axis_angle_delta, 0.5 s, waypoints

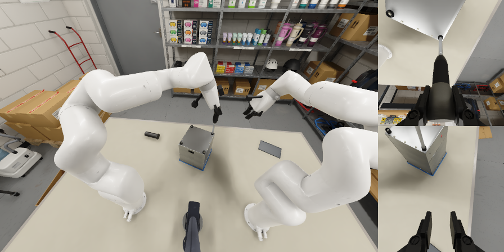R 537 -288 1058, -9 50 -86, 99 17 0, 30. L 443 -80 1153, 7 -43 -90, 99 14 1, 34. Camera -81 9 1568, 68 8 -73, 11 -99 0

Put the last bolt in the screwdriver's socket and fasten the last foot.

right rotation: 0.62 0.78 -0.10 0.1
left position: 0.0 0.0 -0.8; rotation: 0.28 0.96 0.00 0.1; gripper: 2.0
